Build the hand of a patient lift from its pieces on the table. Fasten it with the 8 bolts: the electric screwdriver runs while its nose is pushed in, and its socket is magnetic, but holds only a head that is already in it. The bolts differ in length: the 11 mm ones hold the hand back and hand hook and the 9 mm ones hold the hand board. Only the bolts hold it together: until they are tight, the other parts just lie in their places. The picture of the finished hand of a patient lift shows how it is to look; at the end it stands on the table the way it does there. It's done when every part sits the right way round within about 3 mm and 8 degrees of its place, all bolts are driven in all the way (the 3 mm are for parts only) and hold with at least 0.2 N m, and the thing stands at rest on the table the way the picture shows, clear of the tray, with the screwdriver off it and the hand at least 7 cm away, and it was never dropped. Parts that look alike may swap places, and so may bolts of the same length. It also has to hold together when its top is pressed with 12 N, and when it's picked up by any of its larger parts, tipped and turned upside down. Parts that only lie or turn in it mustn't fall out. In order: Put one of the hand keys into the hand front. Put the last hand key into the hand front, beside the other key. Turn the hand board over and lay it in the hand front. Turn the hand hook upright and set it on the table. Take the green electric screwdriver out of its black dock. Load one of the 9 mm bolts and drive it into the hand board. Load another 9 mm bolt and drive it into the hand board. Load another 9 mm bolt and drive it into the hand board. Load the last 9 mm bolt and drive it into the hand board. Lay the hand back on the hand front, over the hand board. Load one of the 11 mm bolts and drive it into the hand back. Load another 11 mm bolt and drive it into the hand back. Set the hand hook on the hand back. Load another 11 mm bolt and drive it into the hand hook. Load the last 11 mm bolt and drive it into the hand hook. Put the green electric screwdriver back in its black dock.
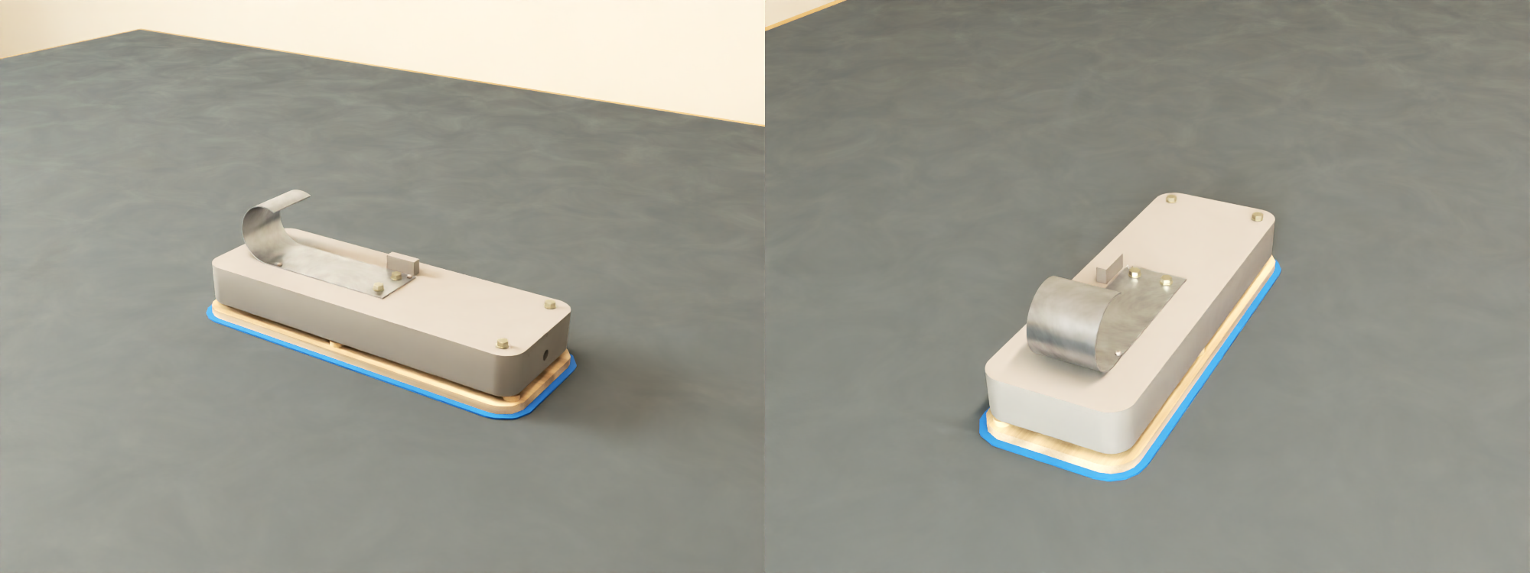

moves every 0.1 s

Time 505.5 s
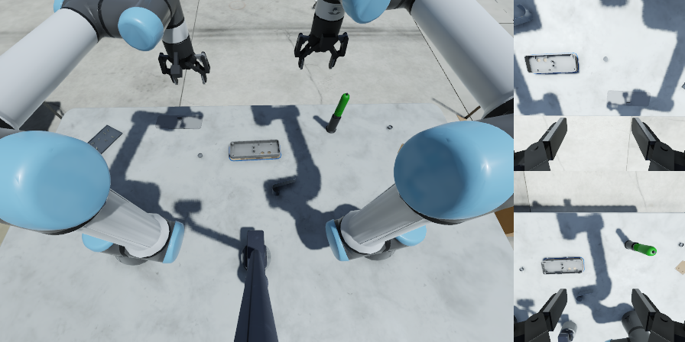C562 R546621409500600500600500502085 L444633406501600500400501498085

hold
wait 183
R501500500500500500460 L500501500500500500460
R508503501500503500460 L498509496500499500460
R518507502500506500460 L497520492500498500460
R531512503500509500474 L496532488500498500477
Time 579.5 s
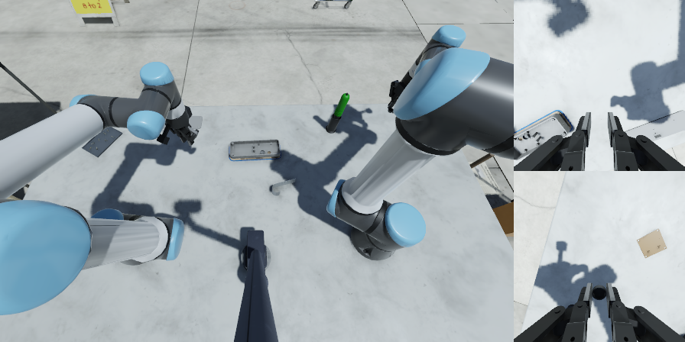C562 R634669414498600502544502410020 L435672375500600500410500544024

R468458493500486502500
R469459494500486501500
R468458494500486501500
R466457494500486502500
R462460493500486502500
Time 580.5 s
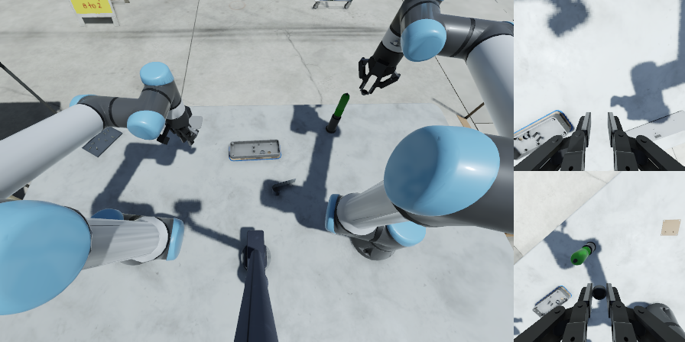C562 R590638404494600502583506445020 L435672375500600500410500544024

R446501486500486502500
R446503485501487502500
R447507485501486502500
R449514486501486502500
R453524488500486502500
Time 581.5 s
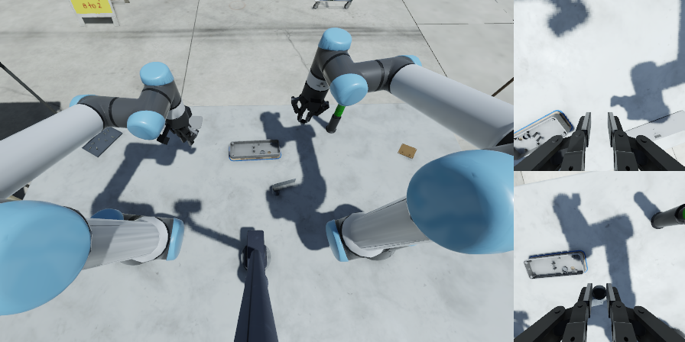C562 R540663391490599498599510494020 L435672375500600500410500544024

R462538490501487502500
R462537490501487503500
R462538490501486503500
R462539490501486502500
R467539491501488502500
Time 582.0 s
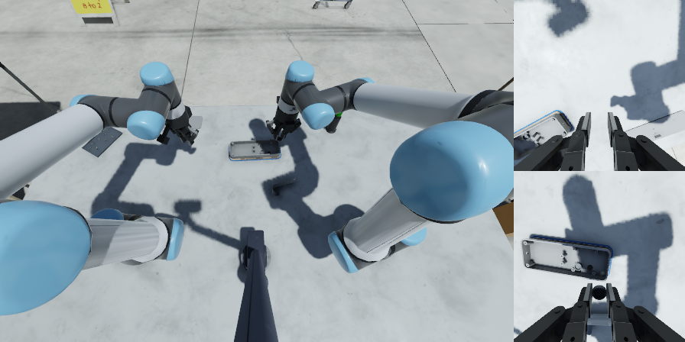C562 R521681386488599496598512517020 L435672375500600500410500544024

R475537493500491502500
R484530497500495502500
R492524499
R497516500
R499508500
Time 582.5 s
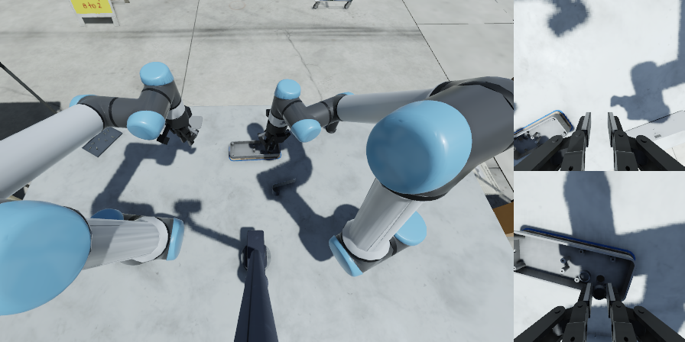C562 R513696384487599495596514526020 L435672375500600500410500544024

hold
hold
hold
R500500500500499500500
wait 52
R500505501
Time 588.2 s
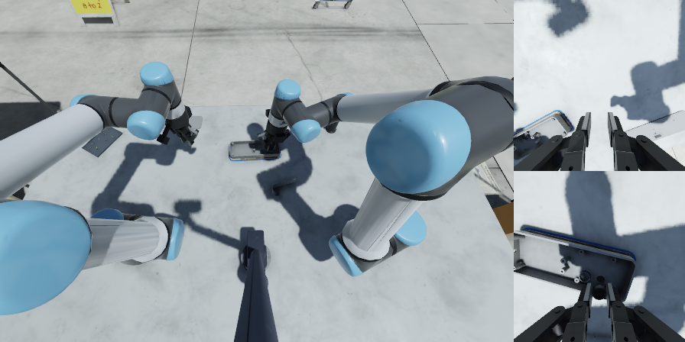C562 R513696384487599495595514526020 L435672375500600500410500544024

R499512502
R499513501
R499509501
R499505500
hold
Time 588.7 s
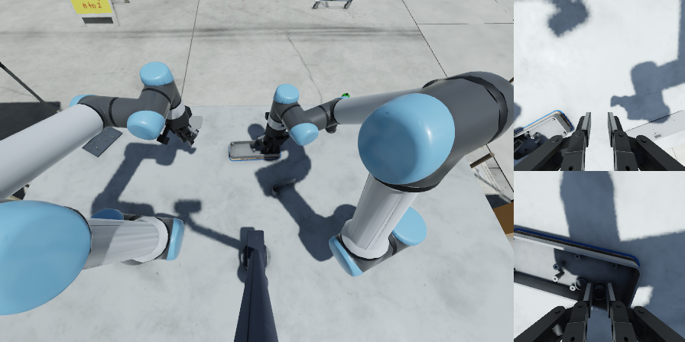C562 R513701385487599495595514526020 L435672375500600500410500544024

hold
hold
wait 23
R500500501
R500500501500500499500
R500500501
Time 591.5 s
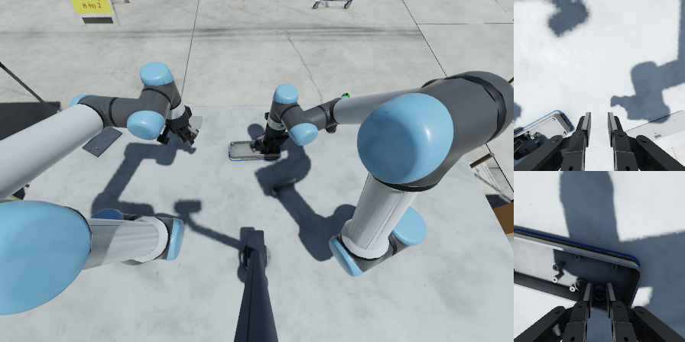C562 R513701385487599495596513526020 L435672375500600500410500544024

R500501501
R500502501
R501502500
R501501500
R500502500
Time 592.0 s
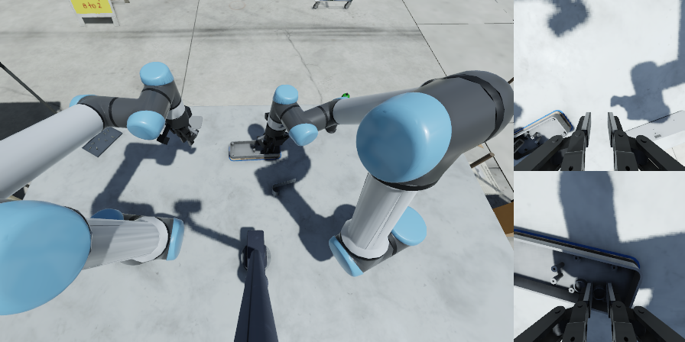C562 R513702385487599495595514526020 L435672375500600500410500544024

hold
R500500500
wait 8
R500500501
R500501501
hold
R499501501
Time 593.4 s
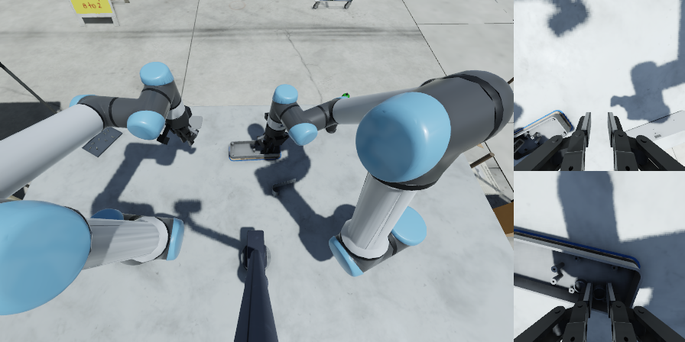C562 R513702385487599495596513526020 L435672375500600500410500544024

hold
R499501500
hold
R500501499
hold
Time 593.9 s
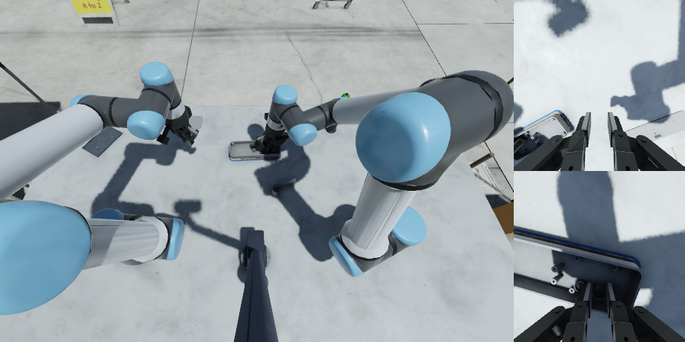C562 R513702385488599495596513526020 L435672375500600500410500544024

R501501500
hold
R501501500
R501502501
hold
R501501502
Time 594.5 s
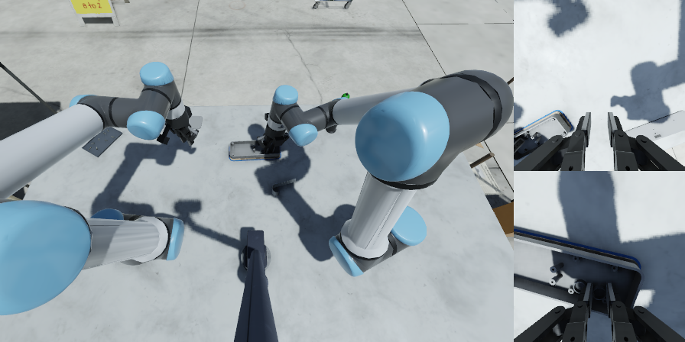C562 R513702385487599495595514526020 L435672375500600500410500544024

R500501502
hold
R499501502
R499501501
R498501501
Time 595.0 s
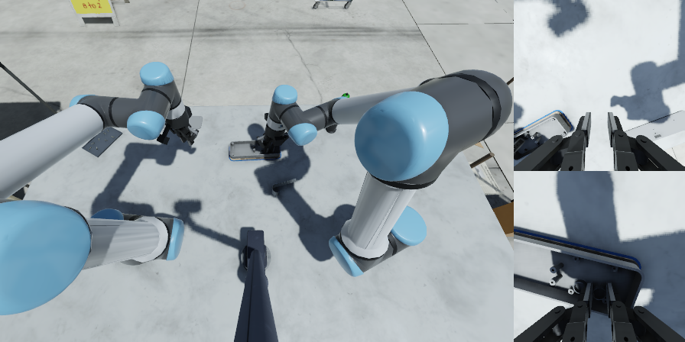C562 R513702385488599495596513526020 L435672375500600500410500544024

R499501500
R499501499
R500501499
hold
R501501499
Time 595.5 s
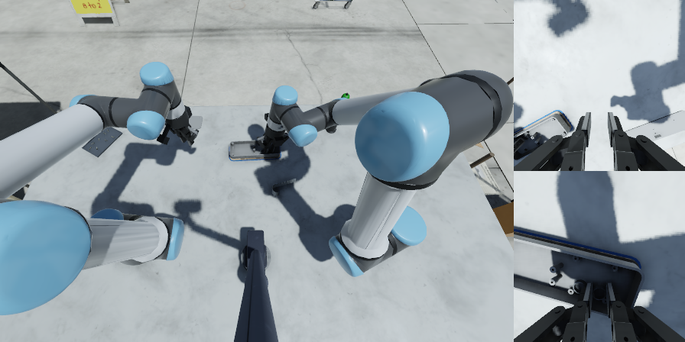C562 R513702385487599496596513526020 L435672375500600500410500544024

R502501500
R501501501
R500501501
hold
hold
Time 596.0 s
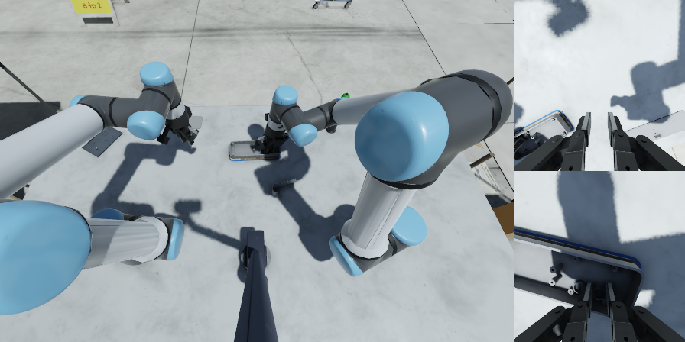C562 R513702385487599495596514526020 L435672375500600500410500544024

hold
hold
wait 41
R500501501501500499515
R500501501501500499504
R499501500500500500500
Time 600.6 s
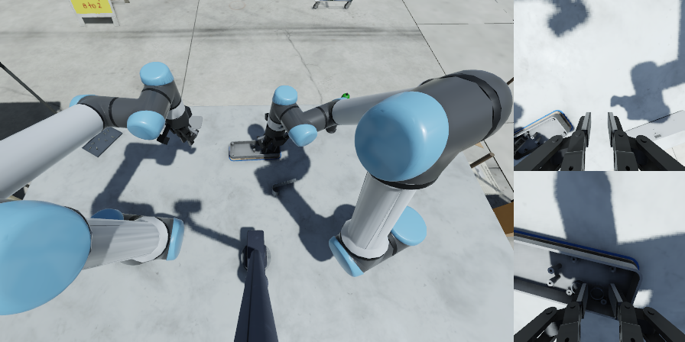C562 R513703385488599496596513526034 L435672375500600500410500544024

hold
R500501500
R500494500
R500484500
R504475500500502500500
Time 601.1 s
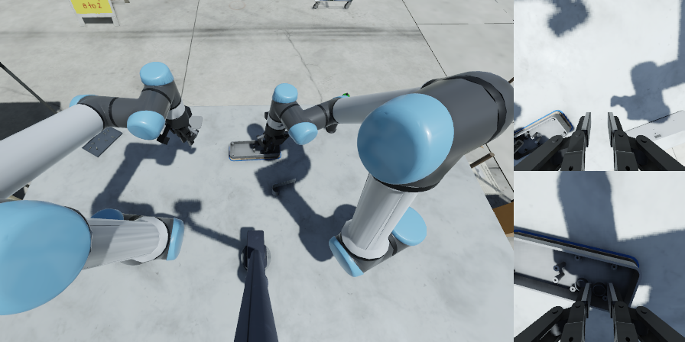C562 R513699385488599496596513526024 L435672375500600500410500544024

R512472500499506500500
R528481501499513500500
R543494501499519499540
R551501501499523498540
R554501502499526498540
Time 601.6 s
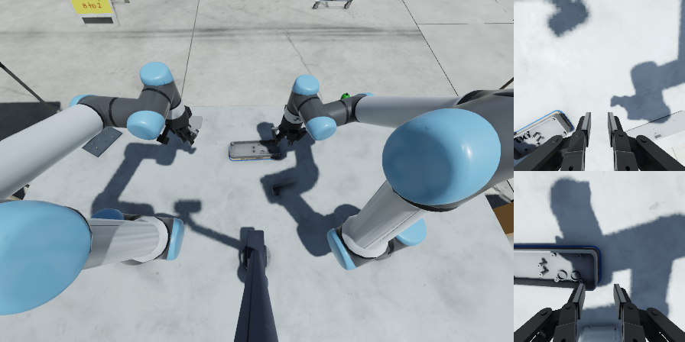C562 R530692386487599498599513500057 L435672375501600500410500544024

R555502501498526498517
R555503499498526497500
R555503499498526497500
R556501500498527498500
R556499501498527498500
